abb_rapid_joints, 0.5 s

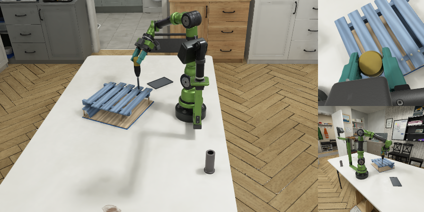R joints 42 -3 -6 117 17 95 -141, 301 -109 275, 46 55 -70, 77 -64 -1, 36. Camera 27 1501 971, 8 -85 -52, -100 -8 -3
MoveAbsJ [42.1,-3.3,-6.3,117.0,16.8,95.1,-141.1], vmax, fine, tool0;
g_MoveTo 35.8;

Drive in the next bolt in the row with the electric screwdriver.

MoveAbsJ [42.1,-3.3,-6.3,117.4,17.0,94.3,-141.2], vmax, fine, tool0;
g_MoveTo 0.1;
